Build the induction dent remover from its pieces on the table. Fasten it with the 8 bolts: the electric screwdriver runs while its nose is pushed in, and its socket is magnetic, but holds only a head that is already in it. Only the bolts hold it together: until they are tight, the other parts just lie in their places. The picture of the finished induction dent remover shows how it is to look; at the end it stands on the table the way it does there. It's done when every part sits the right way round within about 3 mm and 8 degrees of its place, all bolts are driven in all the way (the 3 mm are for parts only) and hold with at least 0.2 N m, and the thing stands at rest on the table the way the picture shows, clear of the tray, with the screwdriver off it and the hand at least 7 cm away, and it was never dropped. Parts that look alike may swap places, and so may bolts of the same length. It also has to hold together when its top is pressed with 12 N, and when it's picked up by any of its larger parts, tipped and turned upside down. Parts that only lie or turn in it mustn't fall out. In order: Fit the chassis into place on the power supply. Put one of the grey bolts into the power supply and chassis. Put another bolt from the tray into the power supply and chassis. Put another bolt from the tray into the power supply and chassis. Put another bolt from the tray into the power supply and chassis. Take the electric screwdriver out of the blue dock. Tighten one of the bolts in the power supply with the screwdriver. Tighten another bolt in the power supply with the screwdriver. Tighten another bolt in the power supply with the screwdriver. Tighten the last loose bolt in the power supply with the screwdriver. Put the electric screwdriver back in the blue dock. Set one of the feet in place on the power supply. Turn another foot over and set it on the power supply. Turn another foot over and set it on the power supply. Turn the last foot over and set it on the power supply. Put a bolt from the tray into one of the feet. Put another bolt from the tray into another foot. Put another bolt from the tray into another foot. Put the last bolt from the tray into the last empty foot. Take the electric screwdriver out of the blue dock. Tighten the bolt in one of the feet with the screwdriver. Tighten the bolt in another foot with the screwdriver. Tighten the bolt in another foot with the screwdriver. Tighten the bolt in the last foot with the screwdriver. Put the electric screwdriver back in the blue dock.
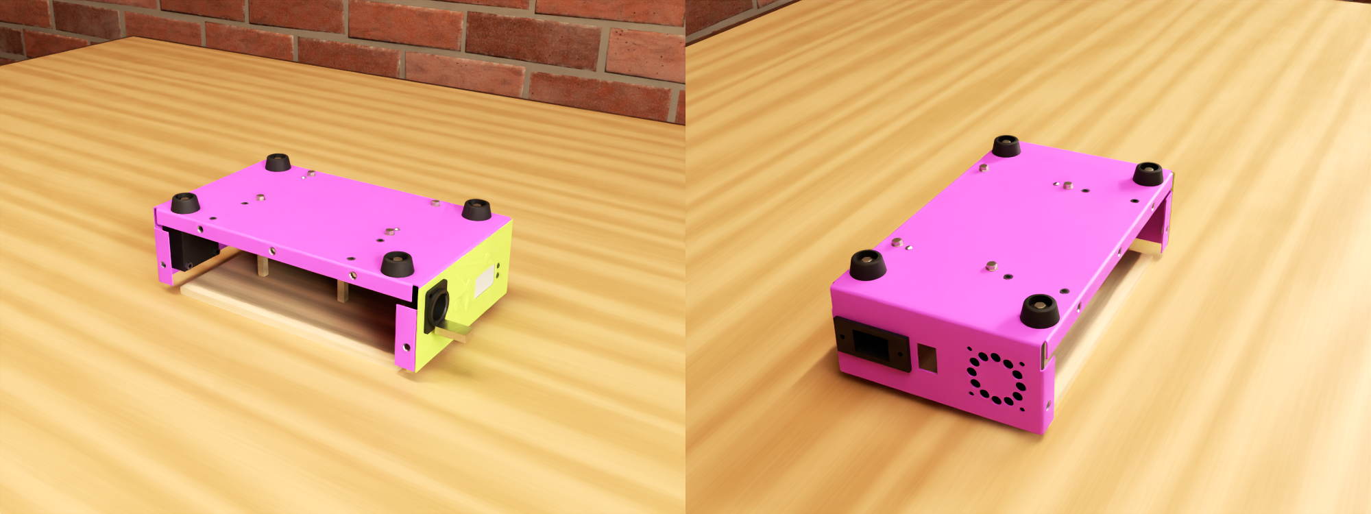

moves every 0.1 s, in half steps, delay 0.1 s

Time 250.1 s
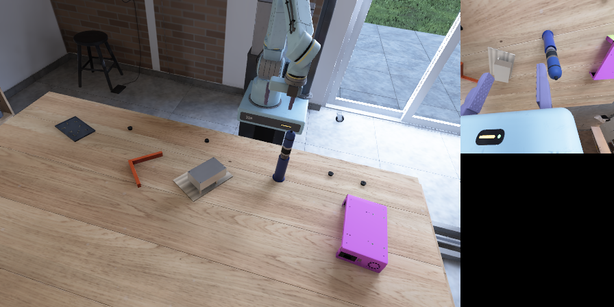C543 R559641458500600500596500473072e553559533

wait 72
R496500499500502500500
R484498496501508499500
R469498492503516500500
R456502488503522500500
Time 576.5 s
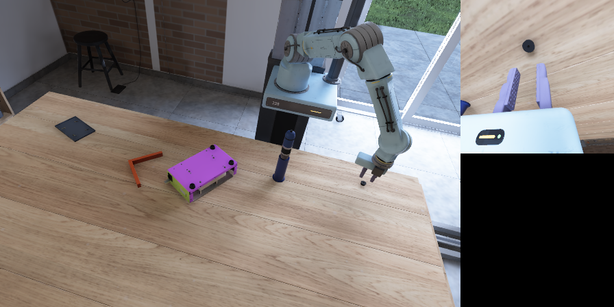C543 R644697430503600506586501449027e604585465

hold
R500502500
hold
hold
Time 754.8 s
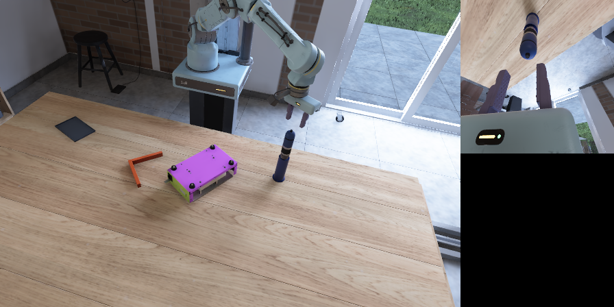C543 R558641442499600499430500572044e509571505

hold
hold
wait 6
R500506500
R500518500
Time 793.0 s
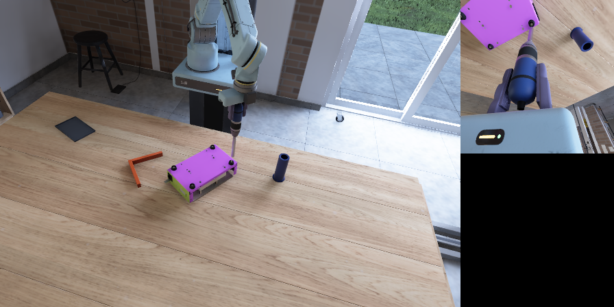C543 R518638440500600500587500549034e496557512

R499508501
R499510501
R499510501
R500508503
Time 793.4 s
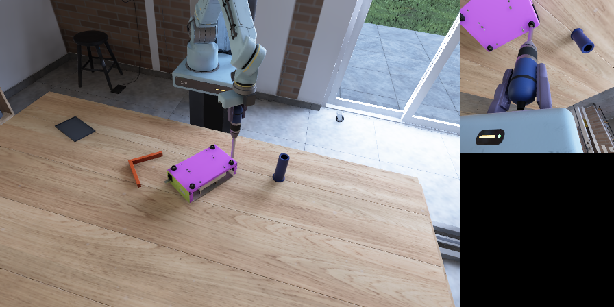C543 R518641440500600500587500549034e496557512

R499508501
R499508501
R500510500
R500510500
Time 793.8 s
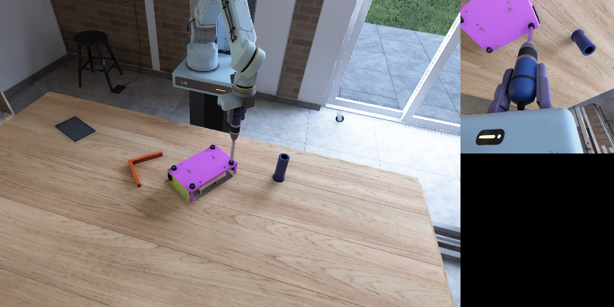C543 R517643440500600500587500549034e496558512

R501508501
R499506501
R500506500
R500506500
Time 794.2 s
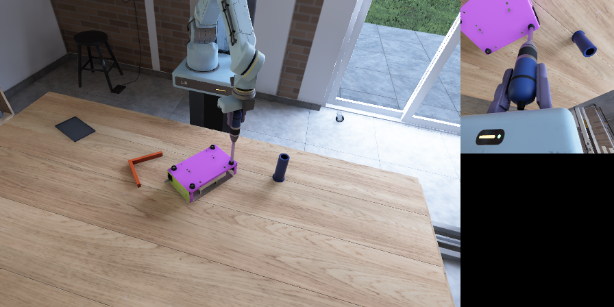C543 R517645440500600500587500549034e497559511

R500506500
R500508500
R500510500
R500510500
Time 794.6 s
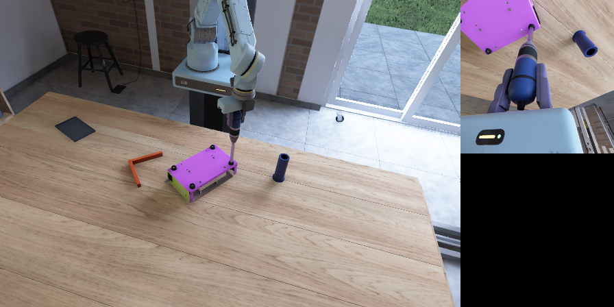C543 R517645440500600500587500549034e497559511

R499510501
R500508500
R500508500
R500508500
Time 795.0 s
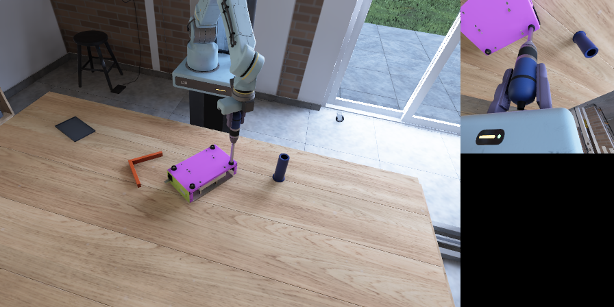C543 R517646440500600500587500549034e497559510

hold
hold
R500508500
hold
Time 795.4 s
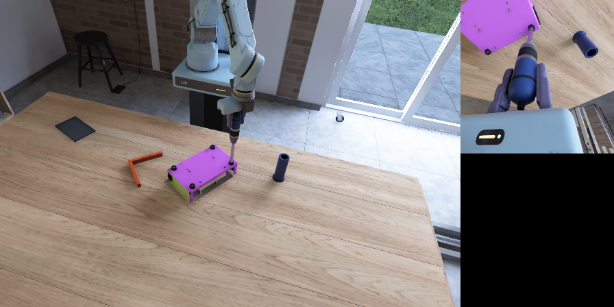C543 R517646440500600500587500549034e497559510

hold
hold
hold
hold
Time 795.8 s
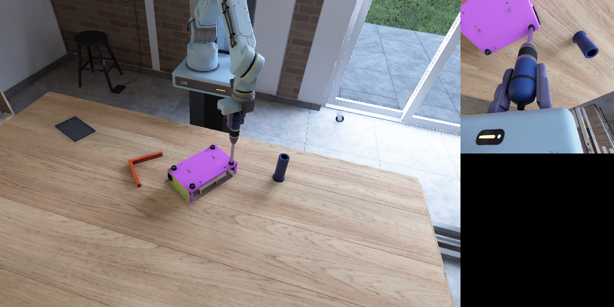C543 R517646440500600500587500549034e497559510

R500508500
hold
hold
hold
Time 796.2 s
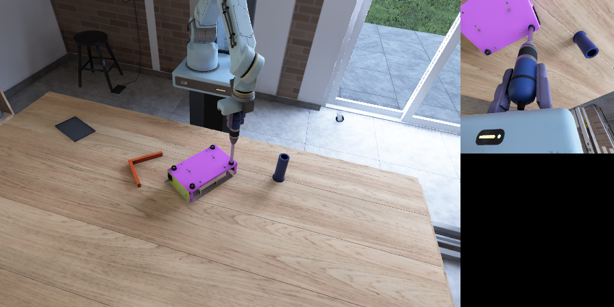C543 R517647440500600500587500549034e497559510

R500508500
hold
hold
hold
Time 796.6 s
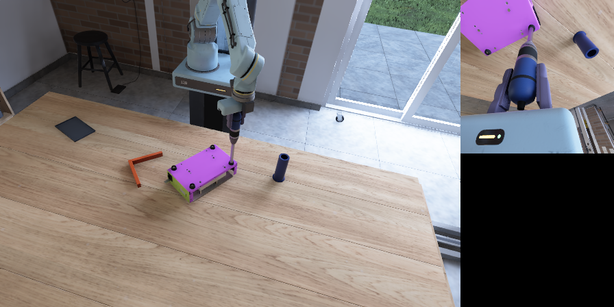C543 R517647440500600500587500549034e497559510

R500508500
hold
hold
R500508500
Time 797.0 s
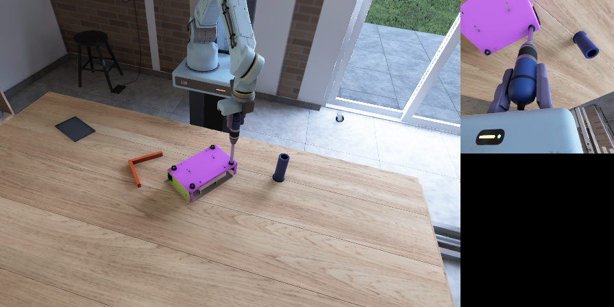C543 R517647440500600500587500549034e497559510

hold
hold
hold
R499508501
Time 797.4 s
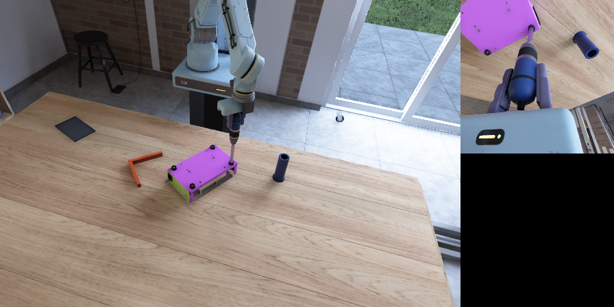C543 R517647440500600500587500549034e497559510

hold
hold
R500508500
hold
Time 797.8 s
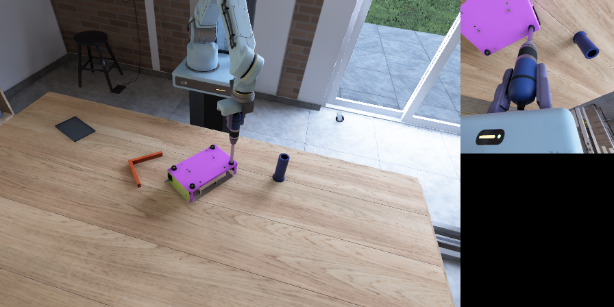C543 R517647440500600500587500549034e497559510

R500508500
hold
hold
hold
